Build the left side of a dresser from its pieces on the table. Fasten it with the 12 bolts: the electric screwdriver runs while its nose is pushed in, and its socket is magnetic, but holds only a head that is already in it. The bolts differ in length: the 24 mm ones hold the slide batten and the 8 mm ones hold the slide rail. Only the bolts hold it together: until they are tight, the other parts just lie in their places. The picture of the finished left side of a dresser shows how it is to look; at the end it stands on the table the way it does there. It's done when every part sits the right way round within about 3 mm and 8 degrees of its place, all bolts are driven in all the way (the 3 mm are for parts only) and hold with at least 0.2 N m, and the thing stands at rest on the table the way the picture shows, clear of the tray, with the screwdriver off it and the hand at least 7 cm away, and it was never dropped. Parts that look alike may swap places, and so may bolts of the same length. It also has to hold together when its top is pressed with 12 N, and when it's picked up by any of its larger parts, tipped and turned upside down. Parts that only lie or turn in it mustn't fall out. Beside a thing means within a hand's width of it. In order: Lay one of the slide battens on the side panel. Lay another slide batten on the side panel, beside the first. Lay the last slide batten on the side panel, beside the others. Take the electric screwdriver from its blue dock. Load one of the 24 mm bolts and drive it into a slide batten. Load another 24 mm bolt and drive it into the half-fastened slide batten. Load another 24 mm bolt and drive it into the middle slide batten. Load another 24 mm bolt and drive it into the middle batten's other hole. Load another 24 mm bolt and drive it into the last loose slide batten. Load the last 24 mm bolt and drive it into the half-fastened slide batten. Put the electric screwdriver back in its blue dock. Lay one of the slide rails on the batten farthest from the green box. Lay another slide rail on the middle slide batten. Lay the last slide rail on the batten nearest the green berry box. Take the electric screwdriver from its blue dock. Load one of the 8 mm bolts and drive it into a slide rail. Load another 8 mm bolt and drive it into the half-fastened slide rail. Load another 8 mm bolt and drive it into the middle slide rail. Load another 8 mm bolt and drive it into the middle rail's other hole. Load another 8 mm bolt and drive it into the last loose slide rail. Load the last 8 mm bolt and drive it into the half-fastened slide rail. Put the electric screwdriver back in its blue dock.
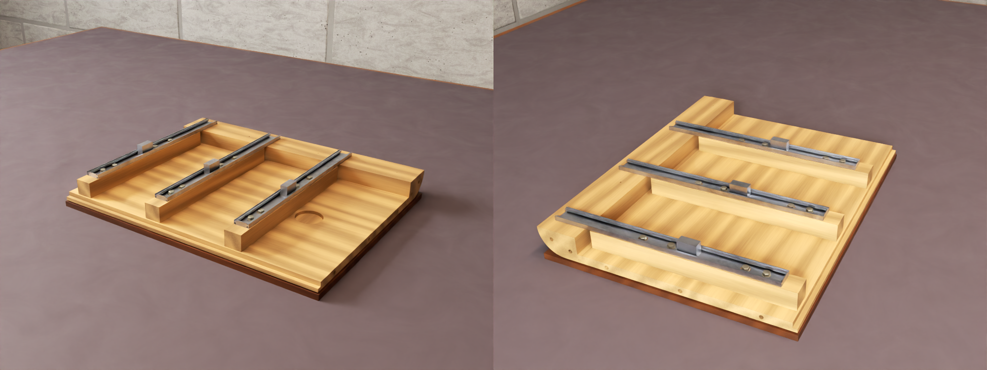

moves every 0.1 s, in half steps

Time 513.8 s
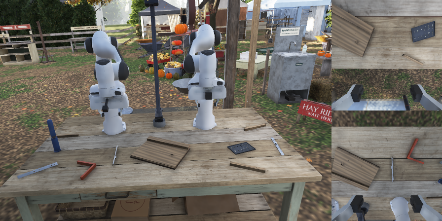C523 R420618527501600500400501499080e390535639 L551615536500600499600500502080e566535652

hold
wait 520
R510502501500496498500 L504508498500498500500
R530510501501486492500 L513524493500494500500
R552518500504474482500 L526546487500486500500
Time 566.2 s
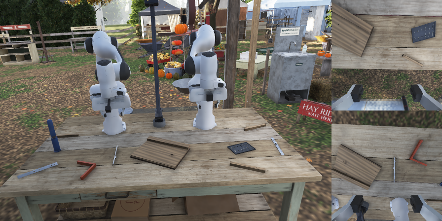C523 R423619527504600500400504494080e390535639 L552617536500600500600500504080e566535651

R570522500505462474500 L536566480500476500500
R576522501502454466460 L543580475500466500468
R576520503498450464500 L547588475500460500500
R568518502496450461500 L549588475498456500500
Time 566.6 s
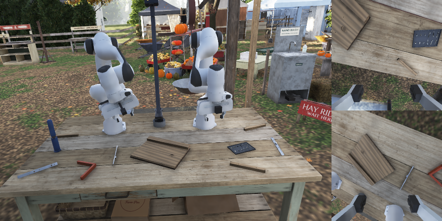C523 R440624528527596507413528459064e392536633 L562635530500600500595500531072e566535641

R566518499492452461500 L549588475498454500500
R563518499491454459500 L547588475498452500500
R562518501487454458500 L547588475498450500500
R560516501483456458500 L547586475498450500500
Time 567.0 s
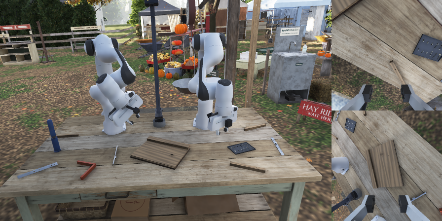C523 R454628528550585514444544430040e394537627 L572654525500600500578500562048e568538626

R560516501481458458500 L547588477500452500500
R559516499479460457500 L547588477500454500500
R559514499477462455500 L547590475498458500500
R560514501475464455500 L543588477498462498500
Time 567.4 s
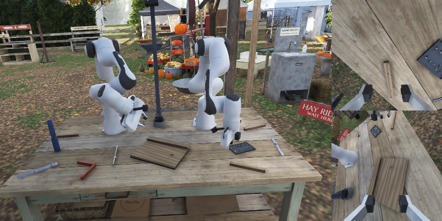C523 R467631528570569520483543411040e397539619 L582673520500600501554500584048e571544609

R563516499471468454500 L534582480498470498500
R568518500469470454500 L524568485498480500500
R572520502469472454500 L513550491498490500500
R572520502471478456500 L504532496
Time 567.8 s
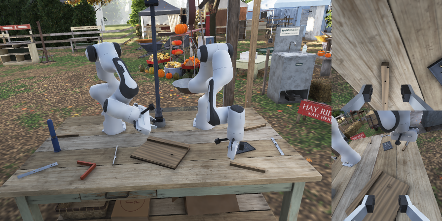C523 R479635528582551524512525404040e400544610 L587685518500600500542500591048e573552597

R566518501476484465500
R554516504483490476500 L500504500
R542512507491496487500
R526510505499500494500
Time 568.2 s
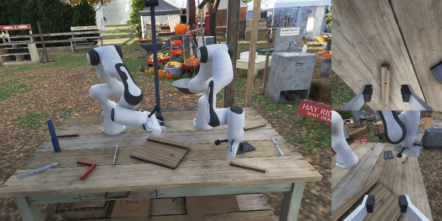C523 R492638529589539525524508403040e404548603 L587687518500600500542500591048e573553596

hold
hold
hold
R500500500
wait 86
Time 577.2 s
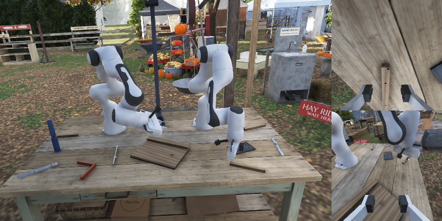C523 R493639529589538525524508403040e404548603 L587687518500600500542500591048e573553596

L498506498500500500493
L496526498
L496542500500502500492
L496544502
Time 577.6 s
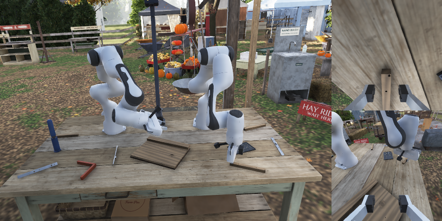C523 R493639529589538525524508403040e404548603 L586693517500600500543500590040e573556593

L498534498
L500528498
L500520500
L500512500
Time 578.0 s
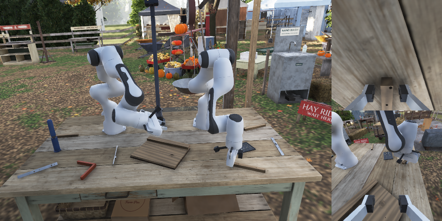C523 R493639529589538525524508403040e404548603 L586698517500600500543500590040e573559589

hold
L500504500
L500502500500500500460
hold
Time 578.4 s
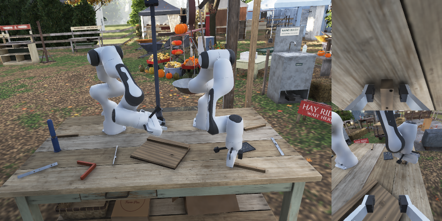C523 R493639529589538525524508403040e404548603 L586699517500600500543500590040e573560588

hold
hold
hold
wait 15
L500488500
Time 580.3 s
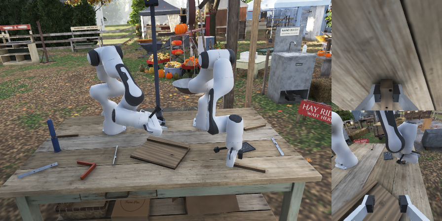C523 R493639529589538525524508403040e404548603 L586699517500600500543500590018e573560588

L500472502
L490448503500494502500
L475430507499490506500
L458418513496486520500
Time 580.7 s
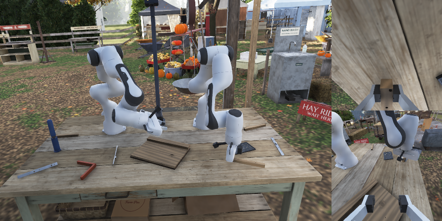C523 R493639529589538525524508403040e404548603 L583689518498600499539502592018e572554595

L445418520494482534500
L439418523493480547500
R500500500 L433420525494478554500
L435424523495478558500
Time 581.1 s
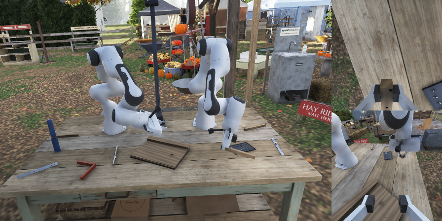C523 R493639529589538525524508403040e404548603 L571672523470595491523517596018e574544610

L435428521497480560500
L437430519499482562500
L438434515501484563500
L436438513501484563500
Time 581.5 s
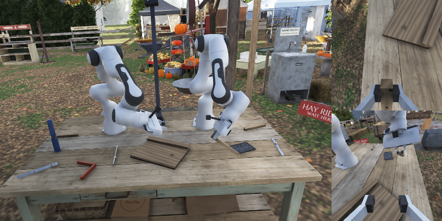C523 R493639529589538525524508403040e404548603 L557658527435574483500523597018e572540620

L436438513501486564500
L438438511501488564500
L440440511503492565500
L438442511503494565500
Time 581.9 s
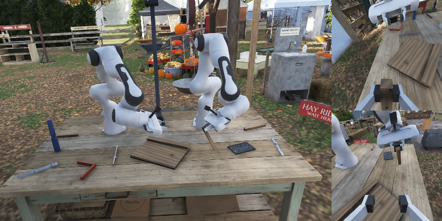C523 R493639529589538525524508403040e404548603 L544645530411539476481517597018e572539623

L438442511503496565500
L434442511503498567500
L431442508505498567500
L424440510505500563500
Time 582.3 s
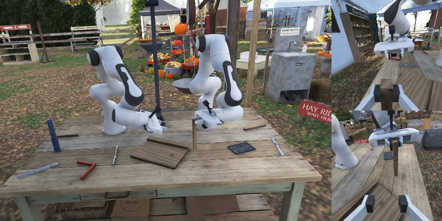C523 R493639529589538525524508403040e404548603 L530632532404496474474504596018e574540619

L422438509504502557500
L431448506501504544500
L443460504500504532500
L458472499500502518500
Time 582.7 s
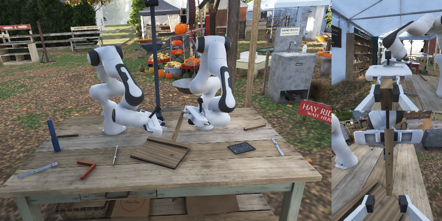C523 R493639529589538525524508403040e404548603 L515621533409466476476494597018e573542614

L470480497501500508500
L482490498
hold
L500500500
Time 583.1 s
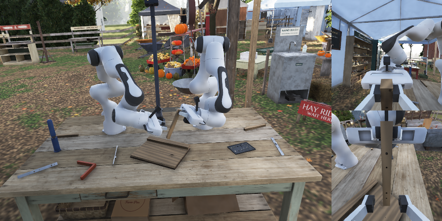C523 R493639529589538525524508403040e404548603 L511619533411463475477492597018e571542614

hold
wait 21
R506502503
R521510506
R537516510
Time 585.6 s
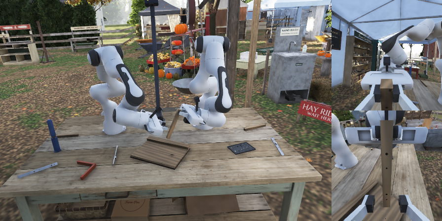C523 R494639530589538525524508403040e405549602 L511619533411463475477493597018e571542615

R539516510
R531512510
R521510506
R516508504
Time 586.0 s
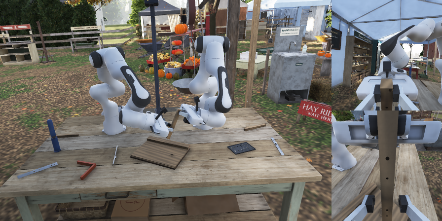C523 R501643532589538525524508403040e408551601 L511619533411463475477493597018e571542615

R510502503
hold
R502500500
R502502500500500500460
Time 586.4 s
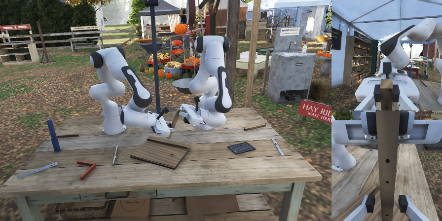C523 R503643532589538525524508403040e408551600 L511619533411463475477493597018e571542615

hold
R500500500
hold
hold
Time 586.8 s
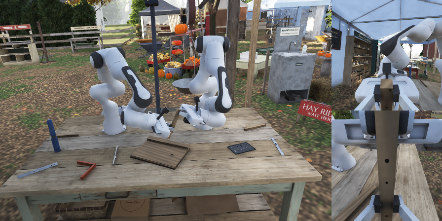C523 R503643532589538525524508403018e408551600 L511619533411463475477492597018e571542615

hold
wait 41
L500500500500500500519
hold
hold
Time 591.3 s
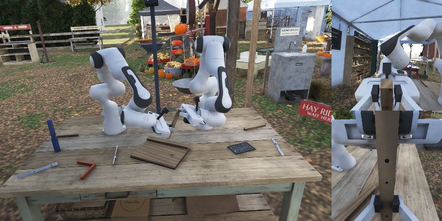C523 R503643532589538525524508403018e408551600 L511619533411463475477492597025e571542615

hold
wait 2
L502500500
L516506504
L535514508
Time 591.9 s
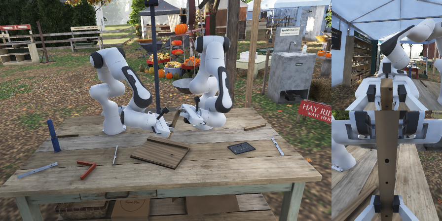C523 R503643532589538525524508403018e408551600 L512619533411463476477492597037e572542614

L561526515498500500500
L578534523496500496500
L591540530489496489500
L590538538480492478500
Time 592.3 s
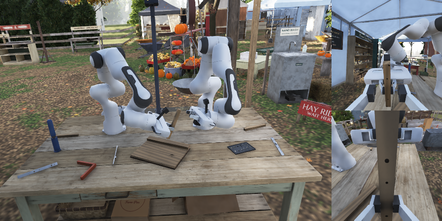C523 R503643532589538525524508403018e408551600 L528626538410465475475497597037e577543613

L591536547473490471500
L589534552470490466500
R488498497 L588534554468492462500
R474496495498500500500 L588534556464494460511
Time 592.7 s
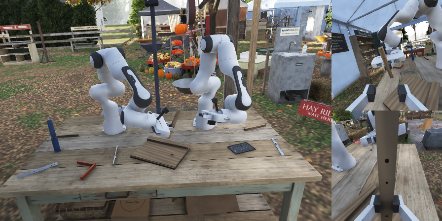C523 R502643532589538525524508403018e408551600 L547633548405482473470524592037e580540621

R460512501487496511500 L588534556461496457500
R454536515473488523500 L586534558459500455500
R457550521464484532500 L586532558457502451500
R465556524460480538500 L586532558455504451500
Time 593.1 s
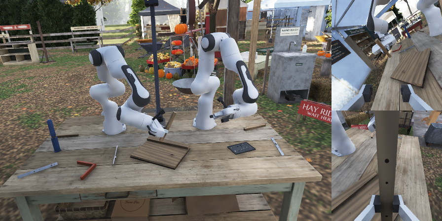C523 R493649534581553523530495405018e407548604 L565641561404505473481559579048e580538629

R473554525459476542500 L584532556455508451500
R473552521461476542500 L581532553457512451500
R474550519463474542500 L579532551459516451500
R474550519465470542500 L579532551459520451500
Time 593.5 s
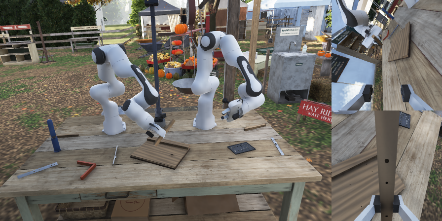C523 R487660539558579517550481416018e410547608 L583647572408530474511583555048e579537637

R475548521469468545500 L579530551461522451500
R473548521471468545500 L579528549463526452500
R473550523473466543500 L579528549463528452500
R471554523475464543500 L579528549465532452500
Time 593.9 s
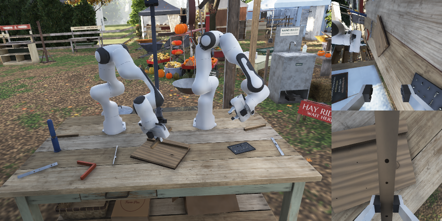C523 R482669543531595510572484432018e414547610 L598653581417551477544585529048e577536641

R471558525481466542500 L579530551467534452500
R473558523486472537500 L579530551469536452500
R482550514489482523500 L579530553473540455500
R493538507495492511500 L579528553475542455500
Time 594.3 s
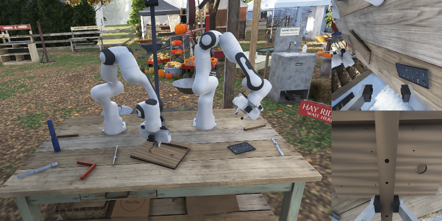C523 R476682548501600501588499453018e421550610 L616660594435573481576565490048e576536644

R498522502 L581530553477544455500
L582530554481546456500
L588530556485548458500
L590530556487550458500
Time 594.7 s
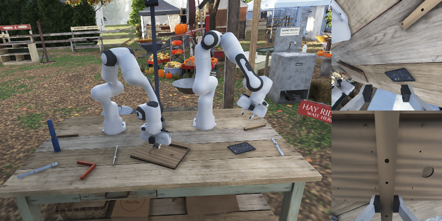C523 R476684548500600500588501453018e422552609 L634666606455588487582535455048e578536645

L592532557488550460500
L592532559492550461500
L592532559496548463500
L592532559498546466500
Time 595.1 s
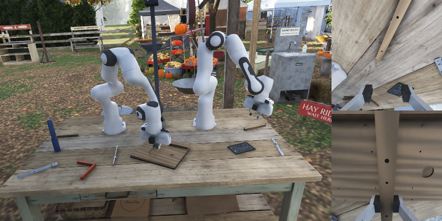C523 R476684548500600500588500453018e422552609 L653672618476597493565511425048e586537642

L592534559499542470500
L590536560501538472500e563522479
L582540554505534476500
L573544547504528480500
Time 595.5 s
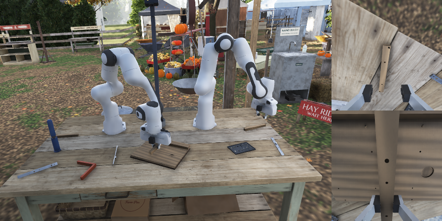C523 R476684548500600500588500453018e422552609 L669679629492600497545501411048e598542637

L549542530504518486500
L522536517501508492500
L508522503501502494500
hold
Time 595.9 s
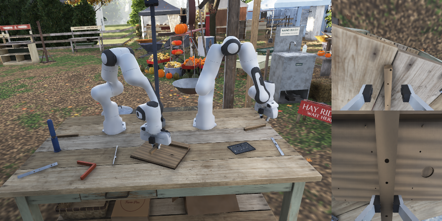C523 R476684548500600500588501453018e422552609 L678687635499600499534499406048e607547635

hold
hold
hold
hold
L500500500
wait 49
R493506505
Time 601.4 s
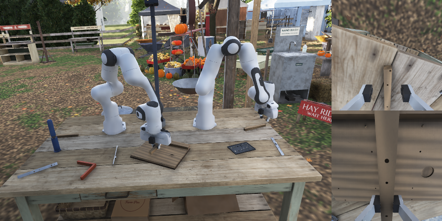C523 R476684548500600500588501453018e422552609 L678687635500600499534499406048e607547635

R483516510500498500500e506502503
R474524515
R472526517
R479524512
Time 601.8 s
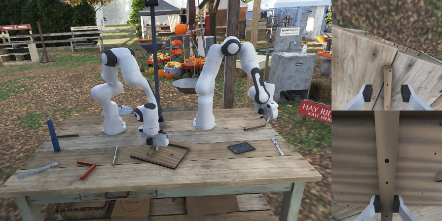C523 R472688550500600500589500454018e423552609 L678687635500600499534499406048e607547635

R487524507
R494520501
R498516502
R502510500
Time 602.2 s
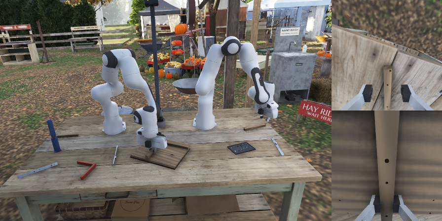C523 R469693551499600500589501454018e424554607 L678687635500600499534499406048e607547635

R502506500
R500504500
R500504500
R498504500
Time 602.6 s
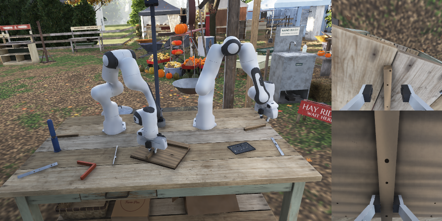C523 R470694552500600500589501454018e425555607 L678687635500600499534499406048e607547635

hold
R500502500
R500502500
R500504500
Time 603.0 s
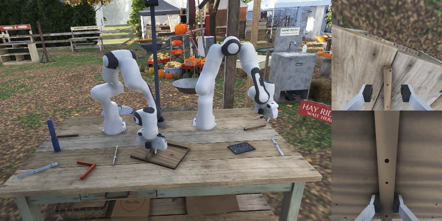C523 R470695552500600500589501454018e425555606 L678687635500600499534499406048e607547635

hold
R500504500
R500504500
hold
hold
hold
hold
hold
hold
hold
R498504500500500500500
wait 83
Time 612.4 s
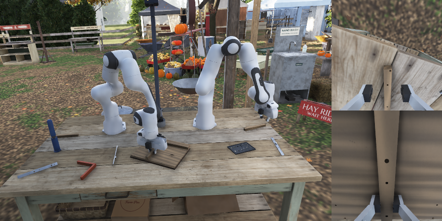C523 R470695551499600500589501454018e425555606 L678687635500600499534499406048e607547635

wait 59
R500504502500500500522 L500510498500500500493
L498530496
L496544496500502500492
L498542500
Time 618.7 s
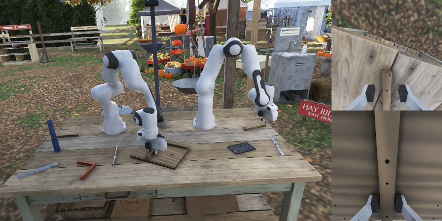C523 R469696552499600500589501454033e426555606 L678693634500600499534499406040e612550633

L500532500500500500500
L500526500
R500492498 L498518498
R500480498 L500510500
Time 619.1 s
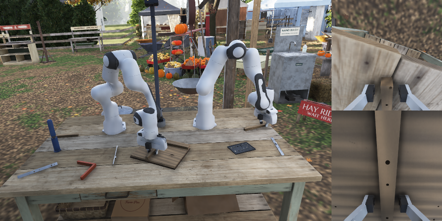C523 R469695552499600500589501454040e425555606 L678698634500600499534499406040e617553633

R502462498500506498500
R506446499503518492500 L500504502
R510436497506532487500 L498504500500500500460
R511440495510546483500
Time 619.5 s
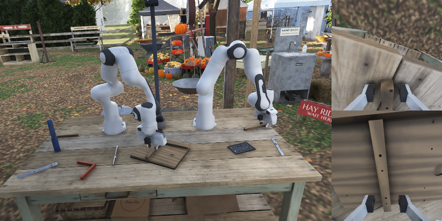C523 R471685551505600501582497443040e419550611 L678699634500600499534499406040e617554633

R515448494514554481500
R515454494516558480500
R517456494518556480500
R517460494520556480500
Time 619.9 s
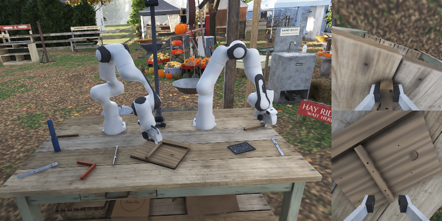C523 R474674550521598507551495414040e413546614 L678699634500600499534499406018e617554633

R517462492522554480500
R517464494526554483500
R517466494528552483500
R517468492530552483500
